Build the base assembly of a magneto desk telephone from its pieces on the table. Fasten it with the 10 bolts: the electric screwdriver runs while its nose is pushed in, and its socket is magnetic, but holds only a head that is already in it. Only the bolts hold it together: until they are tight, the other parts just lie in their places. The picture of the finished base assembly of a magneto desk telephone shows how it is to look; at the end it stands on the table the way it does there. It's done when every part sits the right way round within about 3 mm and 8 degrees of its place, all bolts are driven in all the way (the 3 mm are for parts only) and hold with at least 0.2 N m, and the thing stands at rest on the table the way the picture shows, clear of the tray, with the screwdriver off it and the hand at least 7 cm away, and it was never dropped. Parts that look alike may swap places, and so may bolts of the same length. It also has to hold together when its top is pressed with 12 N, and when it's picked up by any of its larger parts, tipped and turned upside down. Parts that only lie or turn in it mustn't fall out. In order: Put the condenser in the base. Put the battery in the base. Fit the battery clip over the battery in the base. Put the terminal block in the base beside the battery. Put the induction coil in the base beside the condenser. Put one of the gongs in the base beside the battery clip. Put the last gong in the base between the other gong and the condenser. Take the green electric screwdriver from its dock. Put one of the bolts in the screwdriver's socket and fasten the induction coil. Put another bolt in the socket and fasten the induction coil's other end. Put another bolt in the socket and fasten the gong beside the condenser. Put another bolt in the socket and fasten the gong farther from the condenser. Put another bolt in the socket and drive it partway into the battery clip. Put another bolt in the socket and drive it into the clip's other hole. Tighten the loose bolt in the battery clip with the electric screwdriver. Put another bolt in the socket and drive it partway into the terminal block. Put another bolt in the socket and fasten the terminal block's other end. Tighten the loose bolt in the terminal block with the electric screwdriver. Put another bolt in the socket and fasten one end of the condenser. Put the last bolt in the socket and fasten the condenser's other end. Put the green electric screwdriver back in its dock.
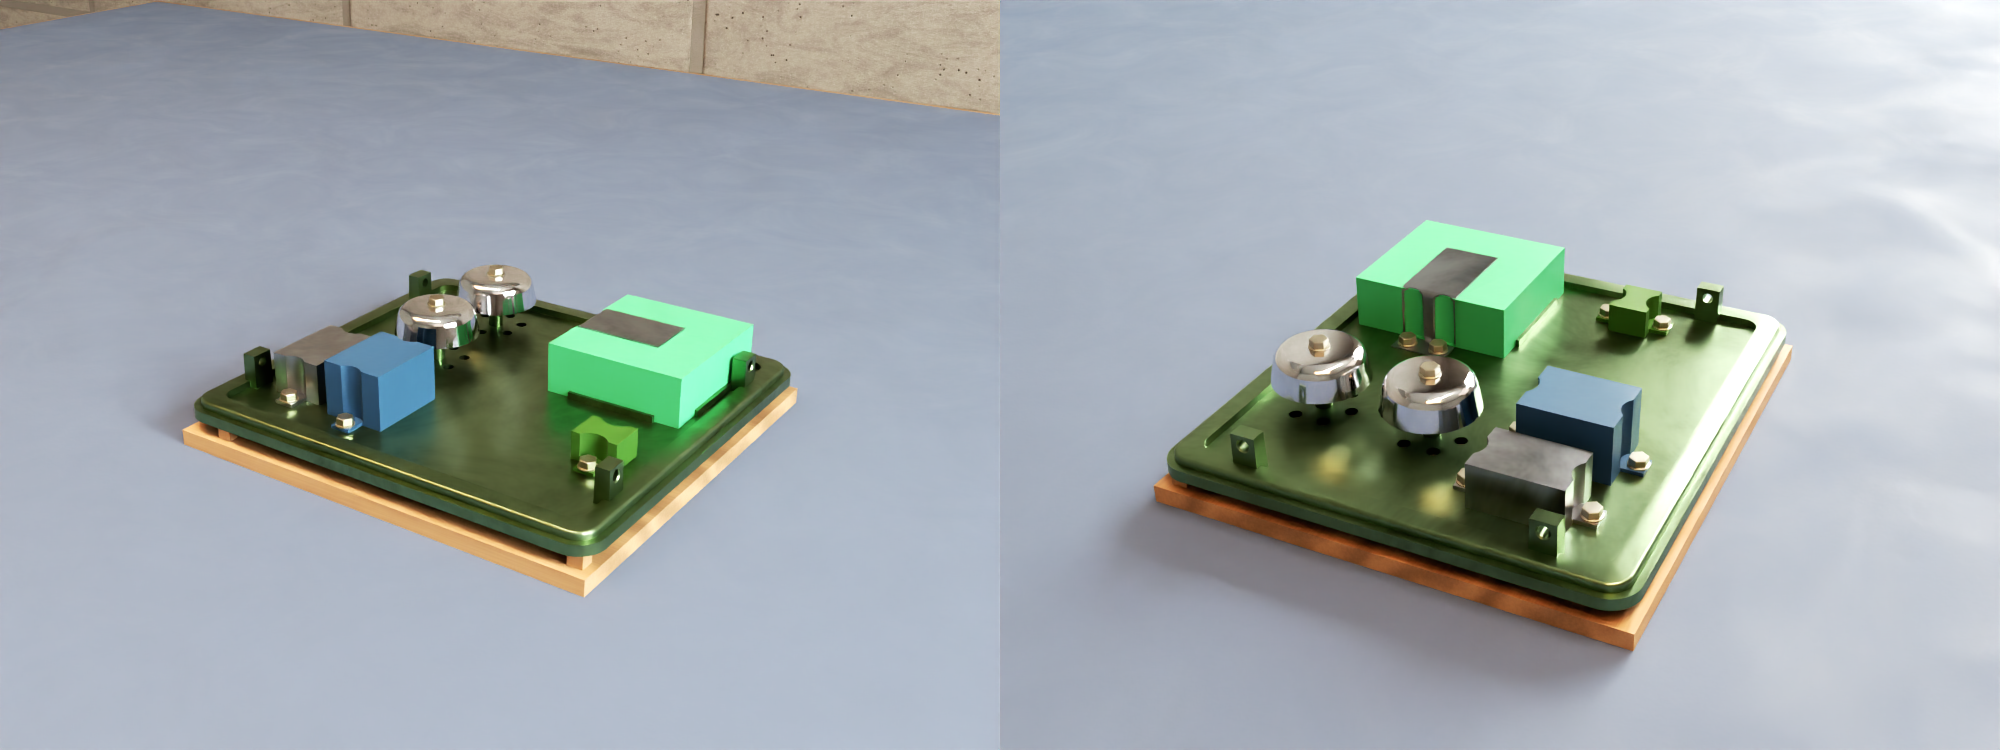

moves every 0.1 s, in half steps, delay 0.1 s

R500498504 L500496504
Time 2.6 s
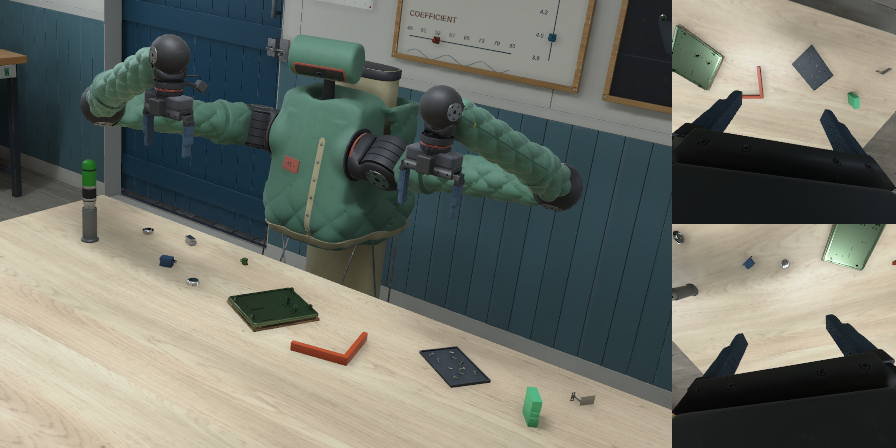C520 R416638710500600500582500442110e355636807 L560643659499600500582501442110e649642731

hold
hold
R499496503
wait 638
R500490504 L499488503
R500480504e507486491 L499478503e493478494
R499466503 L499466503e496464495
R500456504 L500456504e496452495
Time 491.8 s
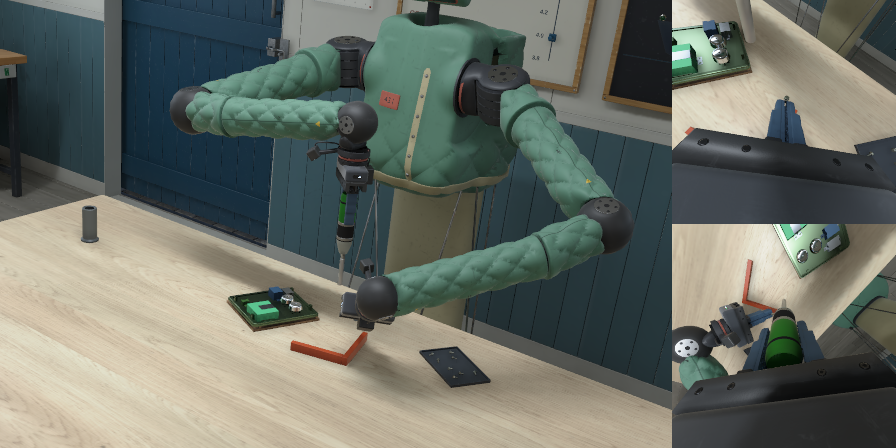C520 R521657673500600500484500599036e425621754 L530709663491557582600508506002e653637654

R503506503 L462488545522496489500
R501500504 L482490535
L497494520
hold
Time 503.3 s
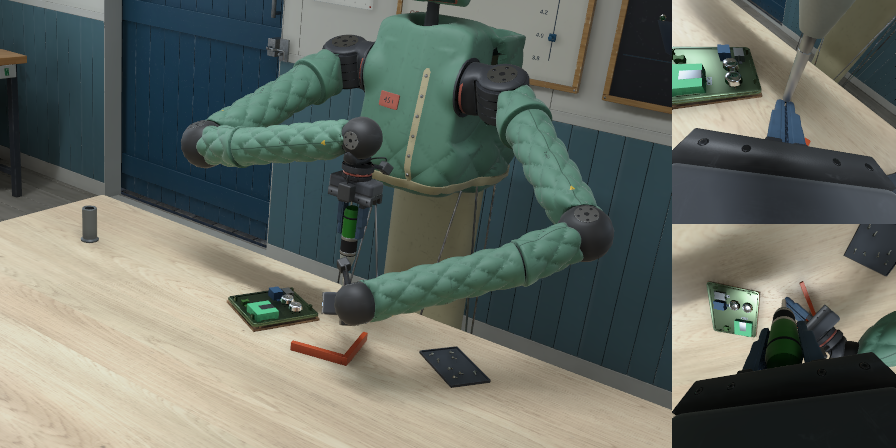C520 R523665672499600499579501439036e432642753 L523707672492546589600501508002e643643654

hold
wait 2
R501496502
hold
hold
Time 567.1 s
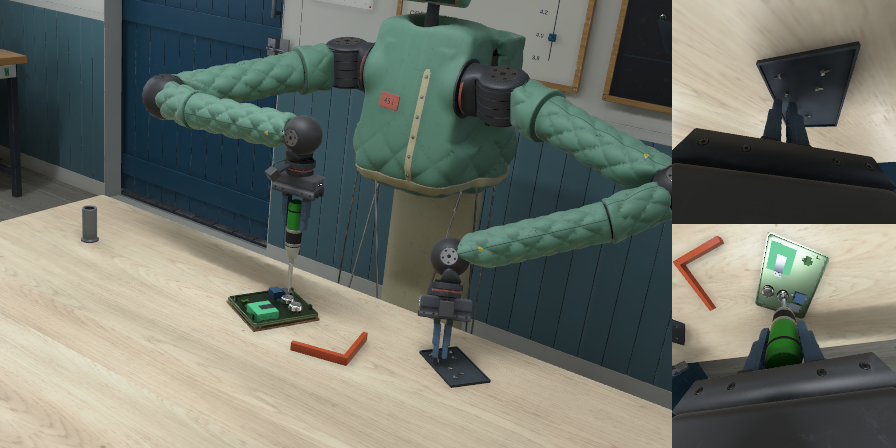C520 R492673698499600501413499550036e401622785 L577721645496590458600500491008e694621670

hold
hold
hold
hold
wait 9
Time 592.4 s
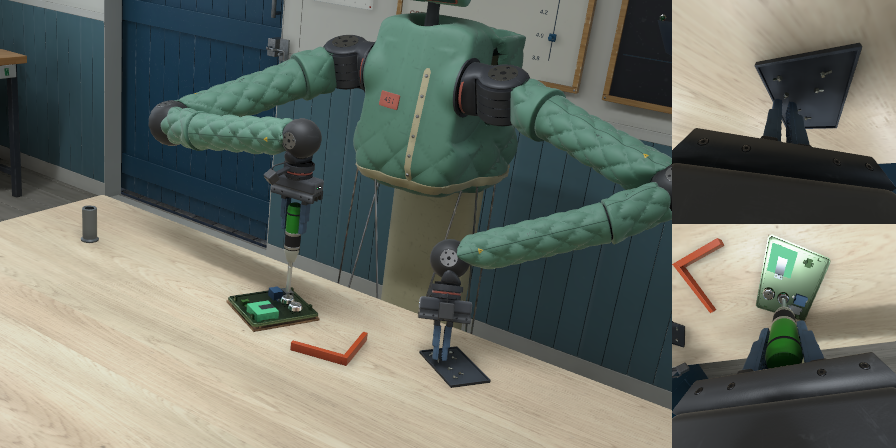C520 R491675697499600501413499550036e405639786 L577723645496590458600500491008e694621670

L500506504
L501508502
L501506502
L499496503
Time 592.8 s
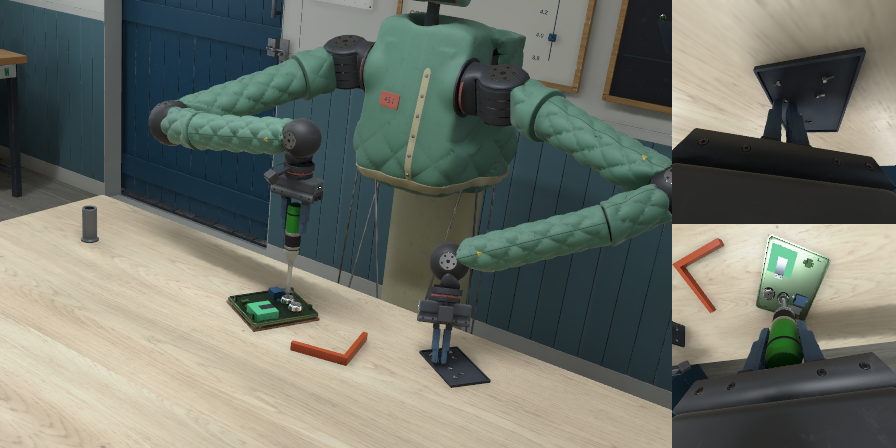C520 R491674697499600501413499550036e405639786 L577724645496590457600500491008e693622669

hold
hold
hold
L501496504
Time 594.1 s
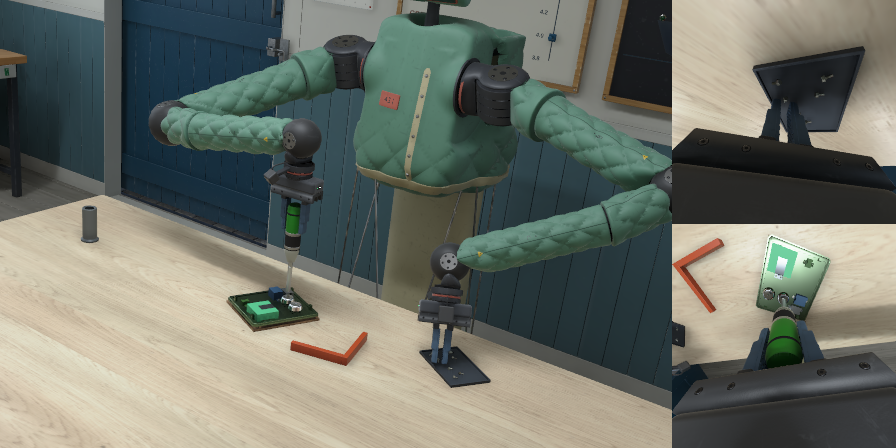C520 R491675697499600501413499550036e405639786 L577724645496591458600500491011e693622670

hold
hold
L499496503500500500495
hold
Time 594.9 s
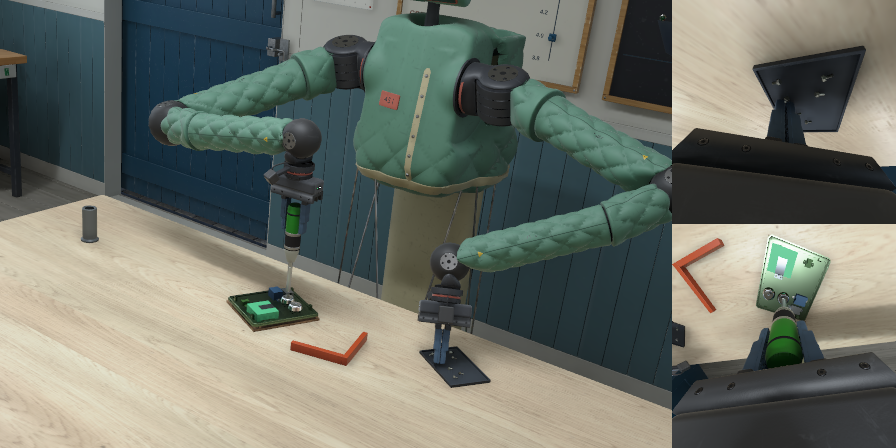C520 R491675697499600501413499550036e405639786 L577724645496591458600500491002e693622670

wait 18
R501486502e501486491 L501490504
R503472501e495458487 L501476504
R517456489500508500500e502448467 L486466508509496505500
R543448472500522500500 L458466515527490513500
R567450452500532500500e546476417 L434472524544486519500
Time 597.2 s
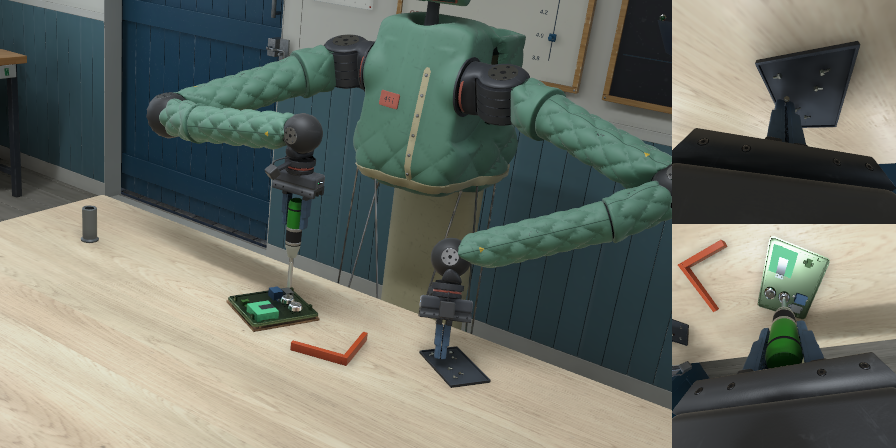C520 R492670696499600501414499552036e404632784 L576721645495591460600502492002e694620670

R579452440498538501500e553448406 L422476531554482521500
R582456435498540501500e557444406 L418484537558480520500
R579456440498540501500 L421486538559480519500
R575458444499538498500 L420480536561480517500
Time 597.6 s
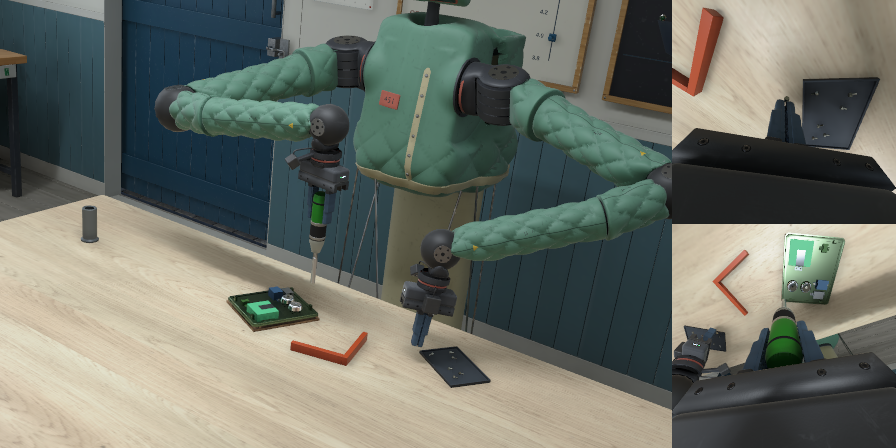C520 R507662684499600501430499571036e414623766 L562717651486599491599515507002e688620666

R567468452499534498500 L421478538562482514500
R547484466499524498500 L418476537563482511500
R524504484498512501500 L417476535561482508500
R507512497 L419476535560484504500e425540474
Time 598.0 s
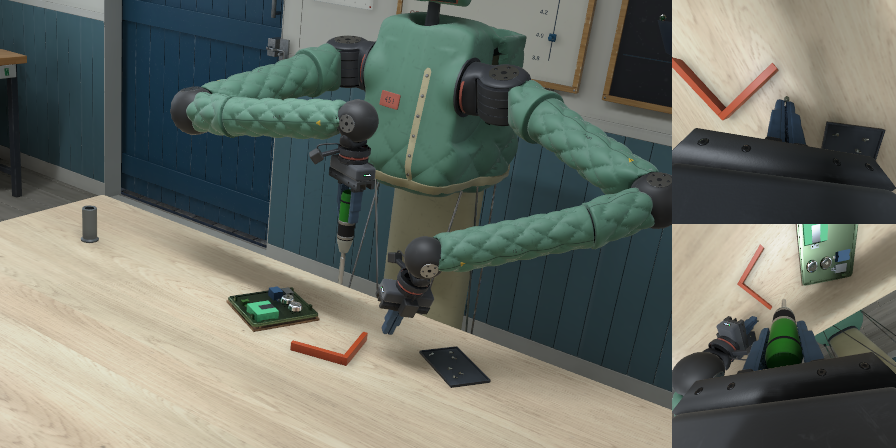C520 R521657674500600501449500586036e425621753 L546713658475592530595517528002e678625661

L419474535562486503500
L427476538555488502500
L438482544541492501500
L455486544526496500500
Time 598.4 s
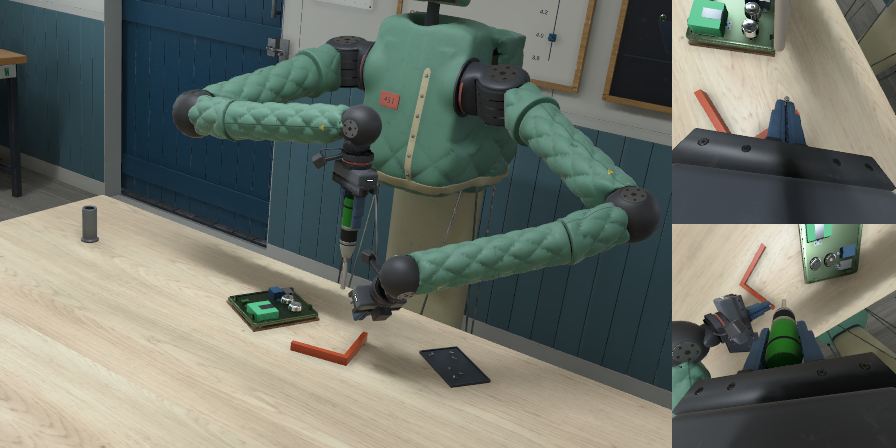C520 R522659673500600500450500587036e426622752 L529709664468571562591504542002e665633657

L477492533
L488494524
hold
R499496503
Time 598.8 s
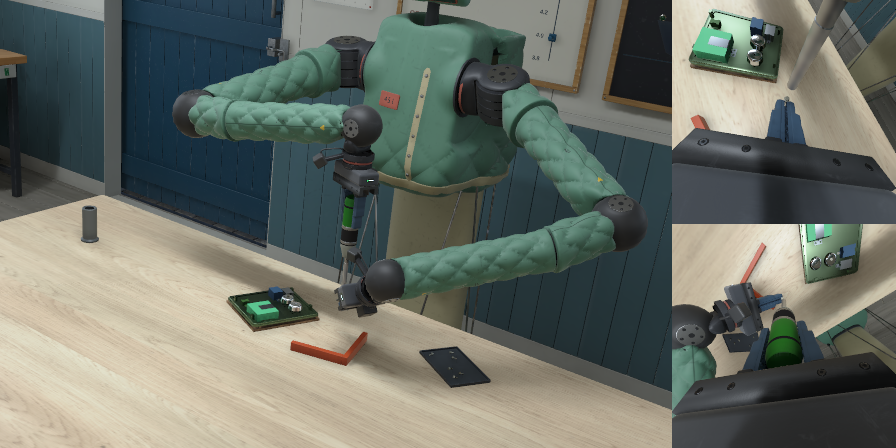C520 R522659673500600500450500587036e427622752 L523707671467564570590499544002e660637657

hold
hold
hold
hold
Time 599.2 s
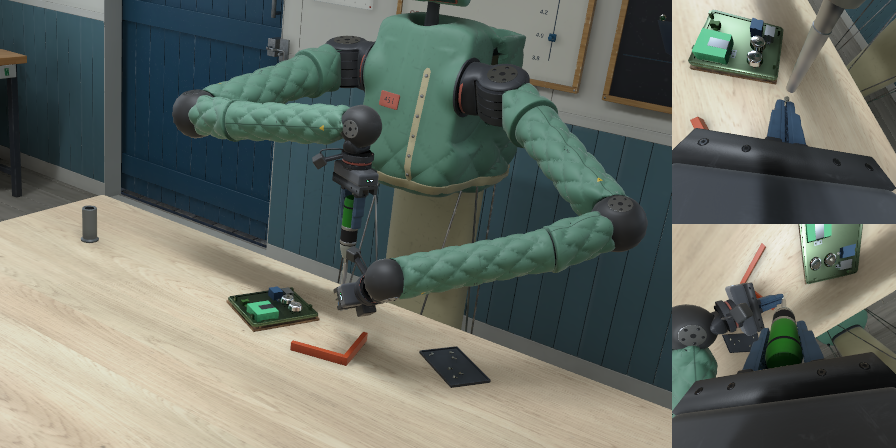C520 R522659673500600500450500587036e426623752 L523707671467564570590499544002e660637657

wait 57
R499496503
R501508502
R501518502
R503520501
R502510499e505506496
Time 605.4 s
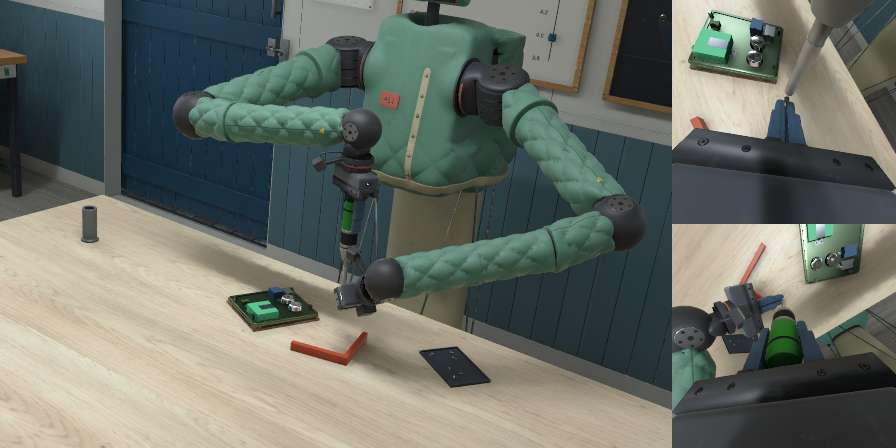C520 R522661673500600500450500587036e427624752 L523707671467564570590499544002e660637657

R501502502 L501494502e487500494
R499496503
hold
L500498504
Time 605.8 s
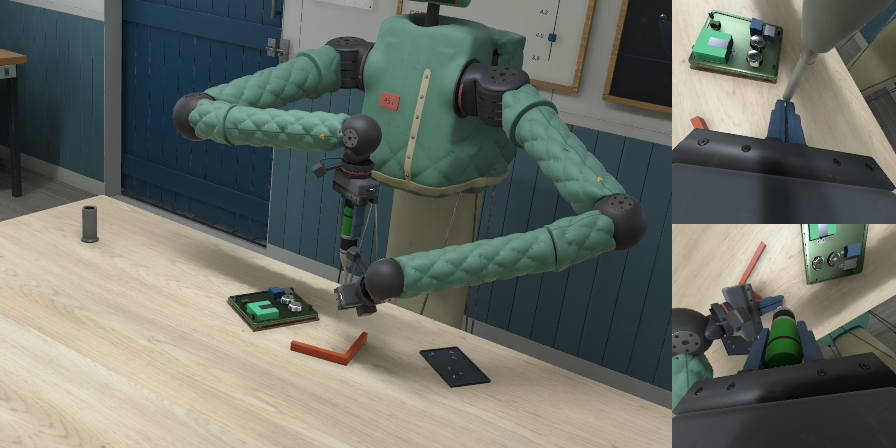C520 R522664672500600500450500587036e427624752 L523707671467564569590499544002e660636656

hold
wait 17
R501500504
R501504504500510500500
R500502506500550500500
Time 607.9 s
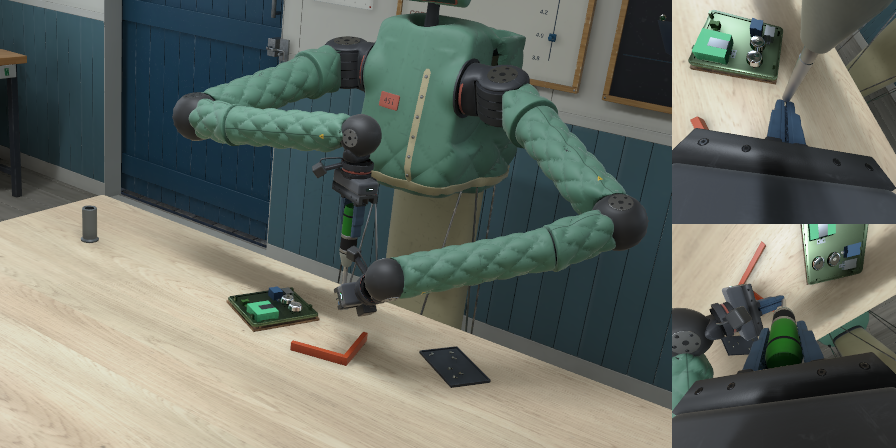C520 R522664672500600500450500587036e427624752 L523707671467564570590499544002e660636656

R500498504500590500500 L499494503502500499500
R500496504499608498500
R501494504500612500500
R501494504500610500500e510524498
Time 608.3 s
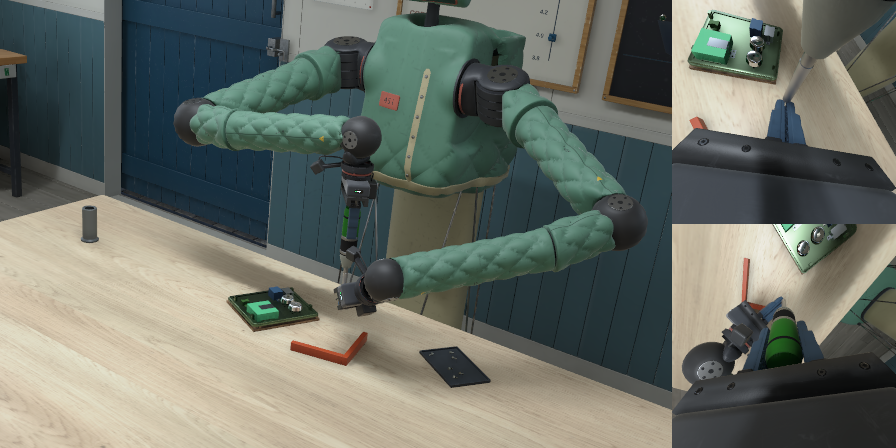C520 R523665672500600500500500600036e427629753 L523707671467563570590498544001e660636656

R501494502500612500500
R499494503499614498500
R499496503499612498500
R499496503499614498500 L499498503
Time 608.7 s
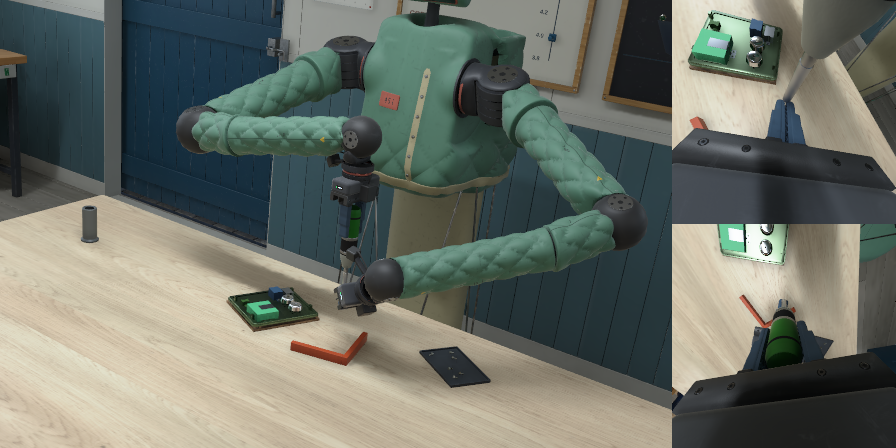C520 R523665672500600499571501570036e429633753 L523707671467563570590498544002e660636656

R499494503500612500500e514530498
R500494504500614500500
R501494502500602500500
R501496504500566500500
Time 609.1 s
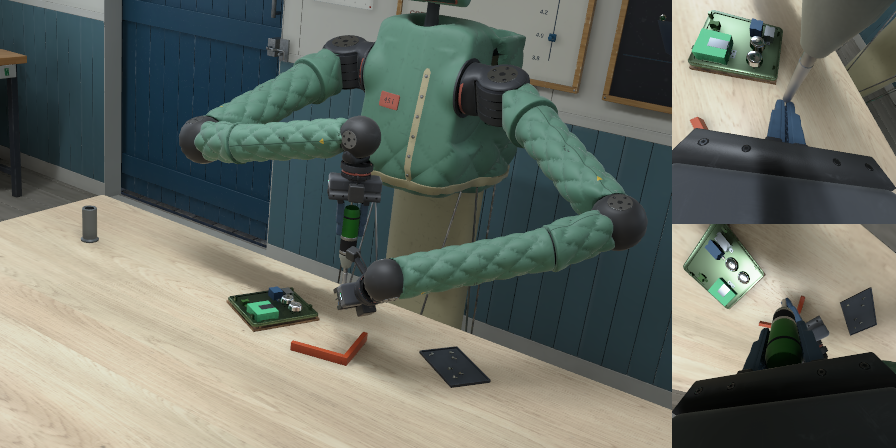C520 R522665672500600499600500498036e431640754 L523707671467563570590498544001e660636656

hold
hold
hold
hold
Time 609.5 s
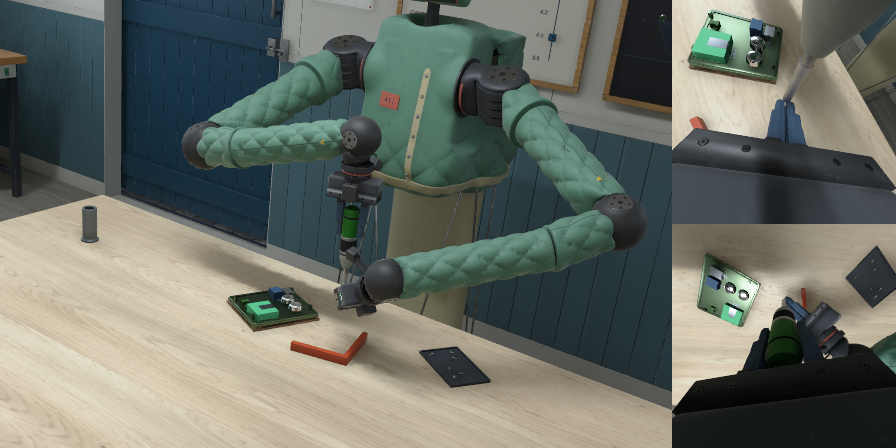C520 R523665672499600499595500469036e432643754 L523707671467563570590498544002e660636656

hold
hold
hold
R499494503
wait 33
L499498503500500500514
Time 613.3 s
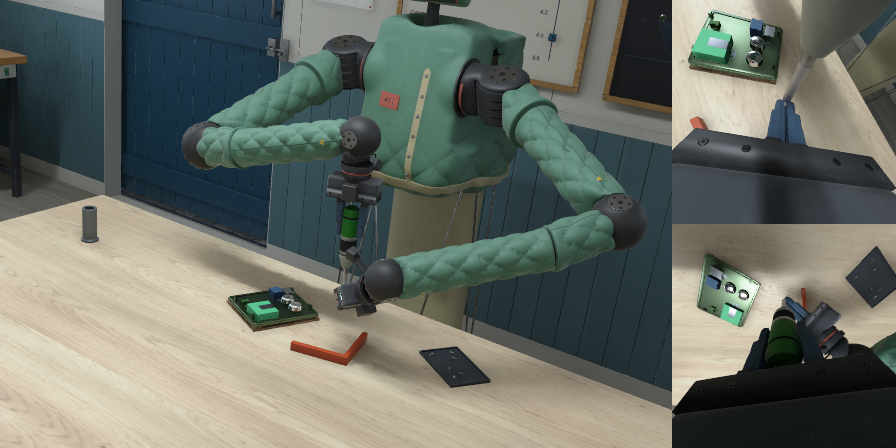C520 R522665672500600500595500469036e432643754 L523707671467563570590498544002e660636656

L499498503500500500509
hold
hold
hold
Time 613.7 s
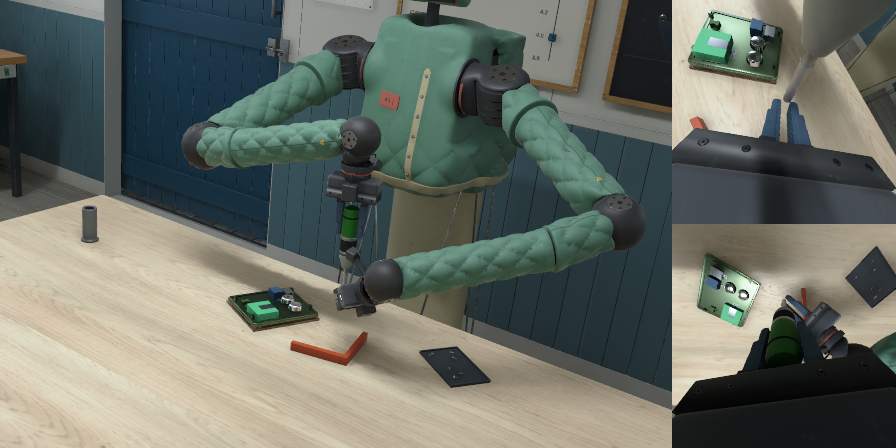C520 R522665672500600500595500469036e432643754 L523707671467563570590498544011e660636656

hold
L503496497
L509496484
R498492505e499494498 L518498469495504504500
R494482507e491478499 L531500459486516514500
R478482515e471458509 L540502460480530525500
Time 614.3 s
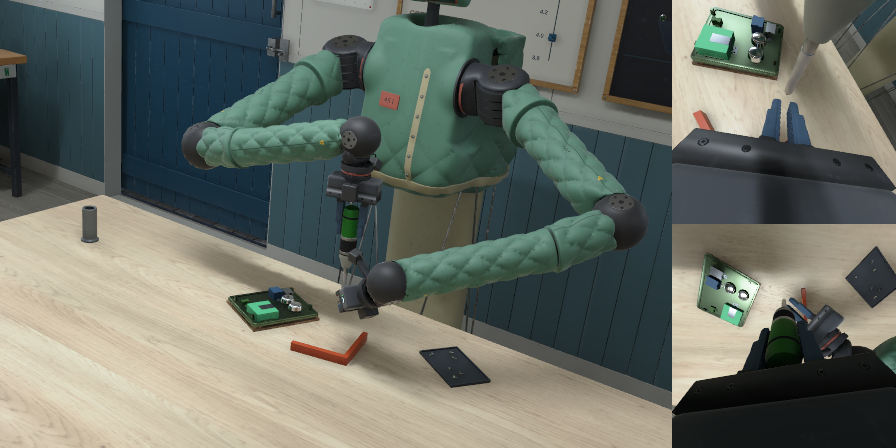C520 R522665672500600500595500469036e432642754 L525707668467564570590500543011e661636656

R448498532e438434533 L538504476474540532500
R418518544e422450559 L533504496471546535500
R404524550 L527500504471548535500
R411524551 L527498504473550535503
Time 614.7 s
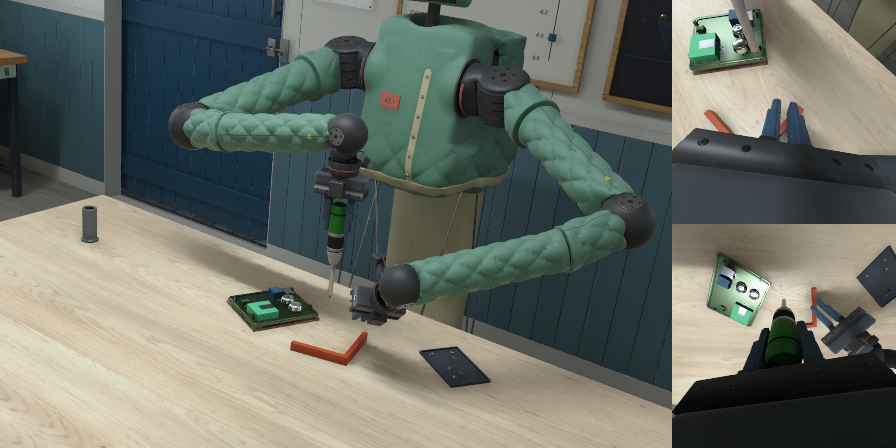C520 R513665677499600499595500469036e421632761 L532709662471569567595525517011e665635658

R428522546e454510564 L529500503473552535500
R449520533 L532500500473554535495
R475518519 L532502500475552534500
R490514506 L533504502477554533500e505500502
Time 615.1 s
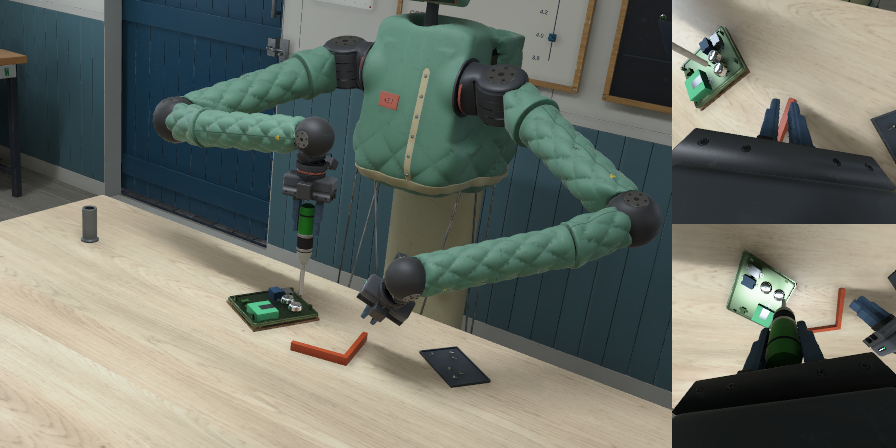C520 R498671686500600499595500469036e410633775 L538709662476575562585547476014e670635660

R497504503 L531504503476554531500
R497498503 L529500501476556531500
L527500502476556531500
L529500501478556530500
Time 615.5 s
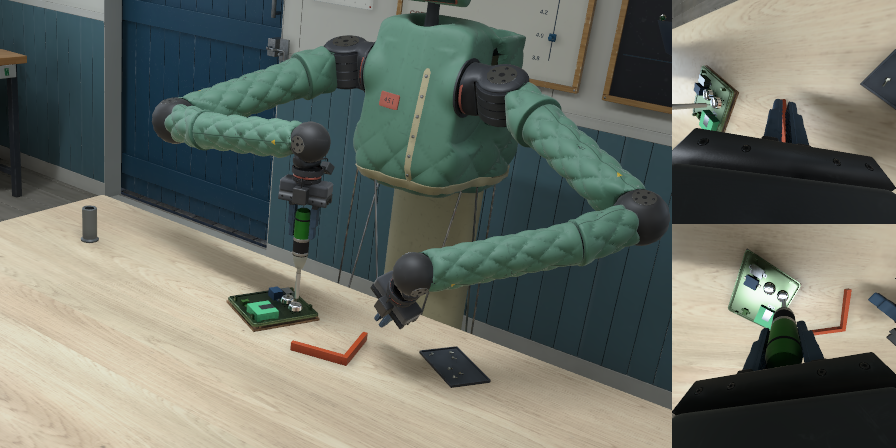C520 R497674686500600500595500469036e409635777 L545710662481580557556557439007e673634661

L529500503479558528500
L532500504483560526500e504496500
L531502503482562525500
L531502503484562524500
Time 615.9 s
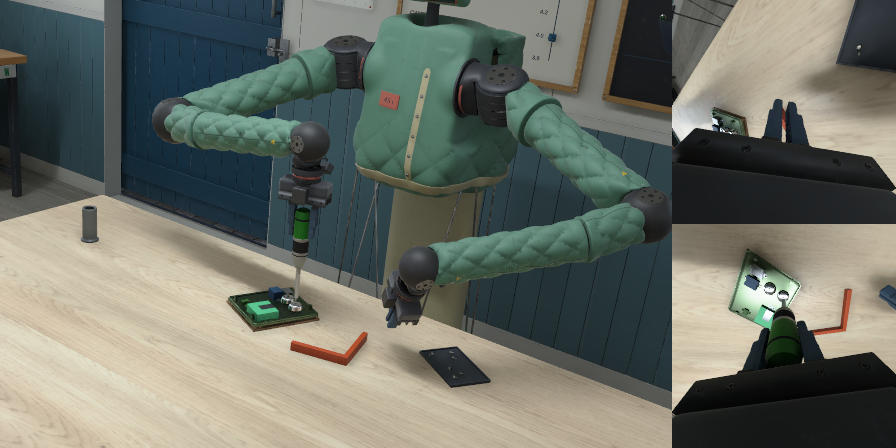C520 R496674686500600500595500469036e409635777 L550711662486585552513553416007e677633663

L529502503484562524500
R499494503 L530502499486560523500
L530500499486562523500
L530500499485564521500e505494502
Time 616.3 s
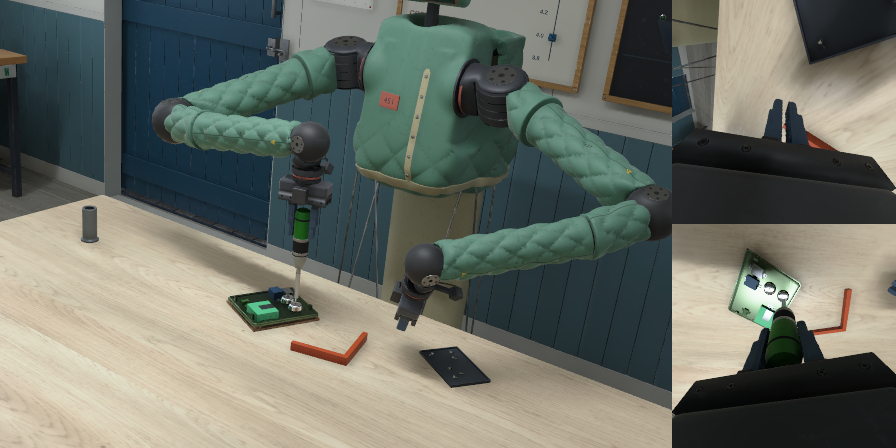C520 R496674686500600500595500469036e409635777 L557712662493588546468542415007e680632664

L529500501485562521500
L529498503487562520500
L531500503489562520500
L532500500488566518500
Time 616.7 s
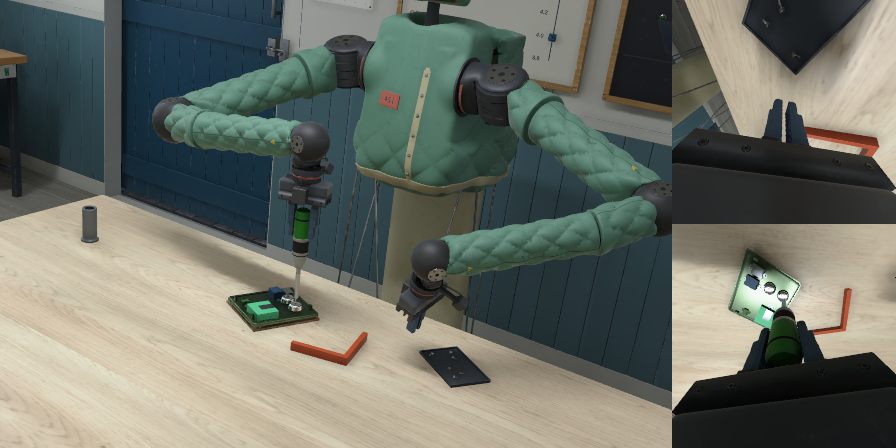C520 R496674686500600500595500469036e409634777 L563713661498592539428526436007e684630666

L531500503491566514500
L531500503492566512500e502492499
L531500503494566511500
L530500501494568511500
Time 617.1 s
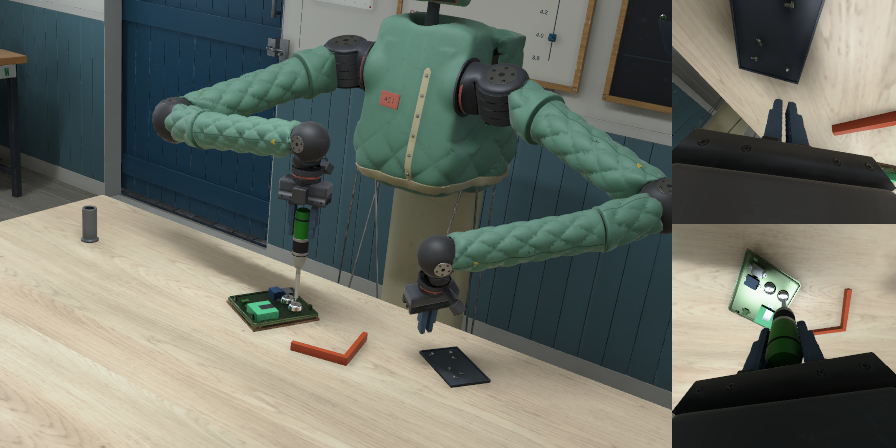C520 R496674686500600500595500469036e409634777 L569714661504595532404513474007e688628667

L530500501494566511500
L530500499496566510500
L530500499495568509500
L528502500495566509500
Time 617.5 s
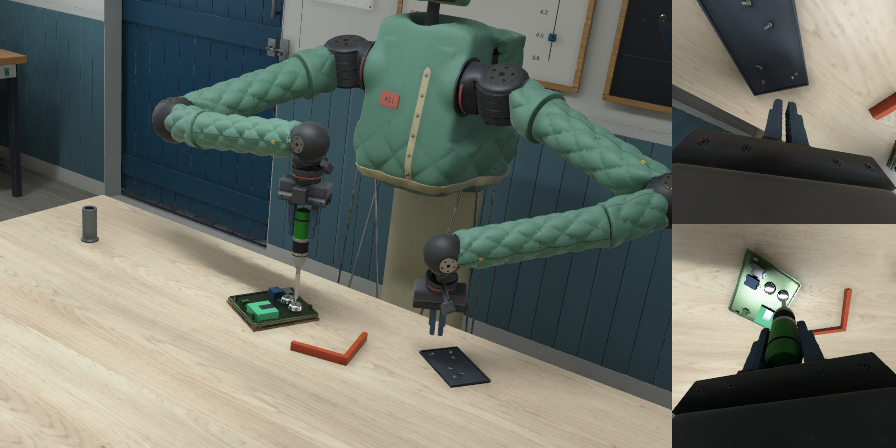C520 R496674686500600500595500469036e409634777 L576714661510596525402505522007e691626669

L530500501497566508500
L531500503498568505500e507490501
L529500503499568503500
L529506501499564503500
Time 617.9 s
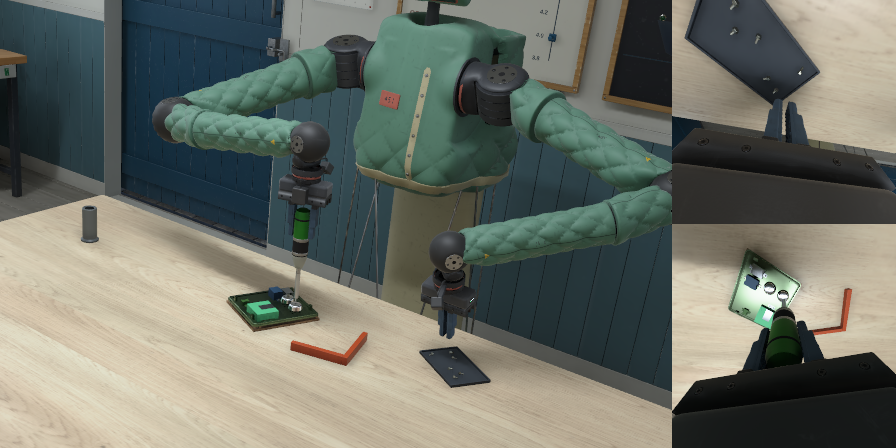C520 R496674686500600500595500469036e409634777 L582715661515598516423501564007e694624671

L524516501501556502500
L520524501500542500500
L512526502499524498500
L504520505
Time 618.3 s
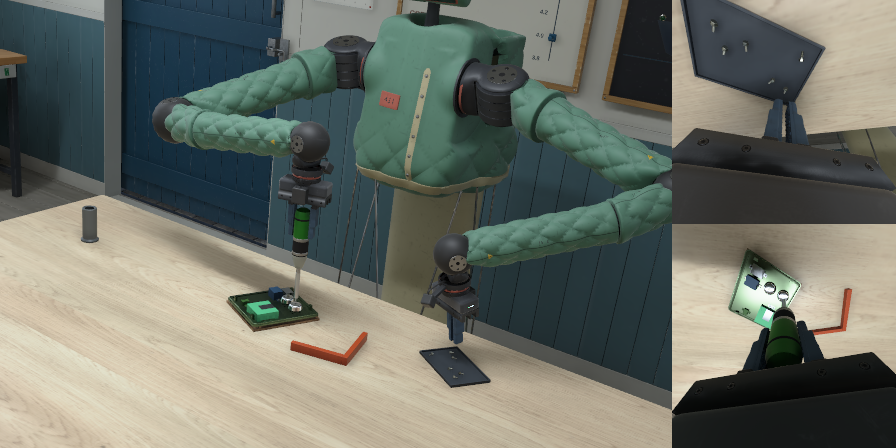C520 R496674686500600500595500469036e409635777 L587718660519598510454500589007e696623672

L500510504500502500500
hold
hold
hold
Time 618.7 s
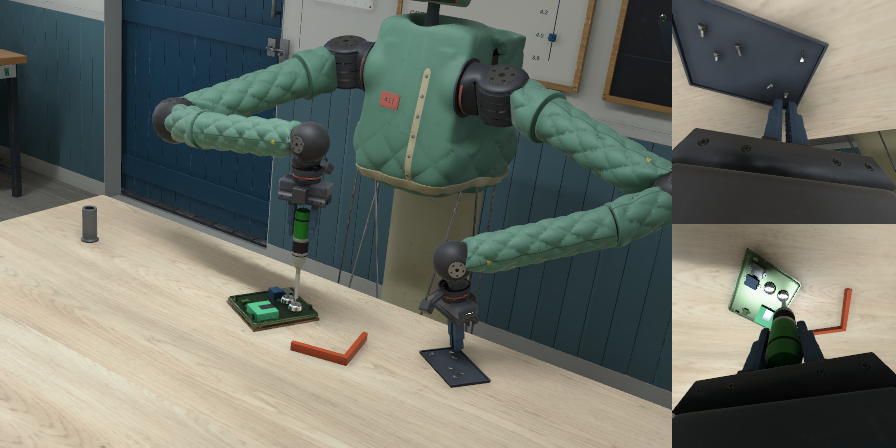C520 R496674686500600500595500469036e409635777 L588722661519598509458500591007e695624672

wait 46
R500498506
R499500509
R500500511
R500500511
